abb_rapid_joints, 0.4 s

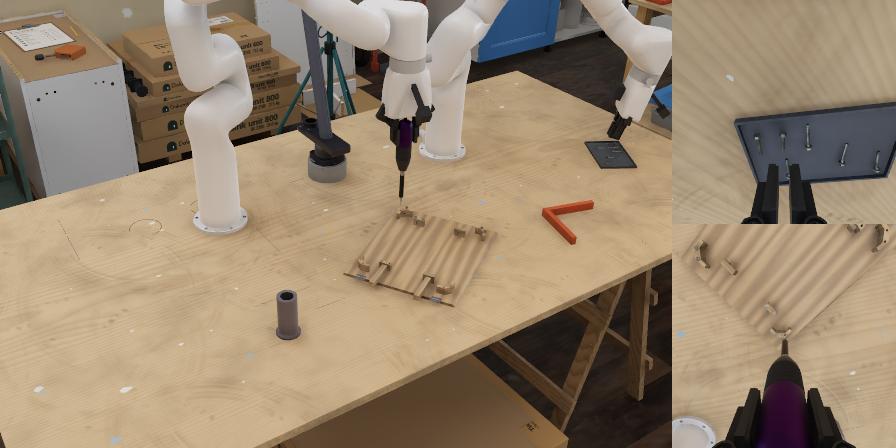R joints 31 -10 26 127 5 62 68, 278 30 226, 0 1 -100, -23 -97 -1, 35. L joints -27 28 -34 113 15 60 -17, 300 731 62, -16 -20 -97, 79 -62 0, 8. Camera 1516 -924 983, -71 45 -54, 53 85 0
T_ROB_R: MoveAbsJ [31.2,-10.3,26.1,127.2,5.4,61.8,67.6], vmax, fine, tool0;
T_ROB_R: g_MoveTo 34.8;
T_ROB_L: MoveAbsJ [-27.2,27.6,-34.0,112.9,15.0,59.5,-17.5], vmax, fine, tool0;
T_ROB_L: g_MoveTo 8.0;

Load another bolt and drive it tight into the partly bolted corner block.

T_ROB_R: MoveAbsJ [31.0,-9.7,26.2,127.5,5.1,61.0,67.6], vmax, fine, tool0;
T_ROB_R: g_MoveTo 0.5;
T_ROB_L: MoveAbsJ [-28.3,30.3,-32.9,113.4,16.8,57.3,-18.0], vmax, fine, tool0;
T_ROB_L: g_MoveTo 9.0;
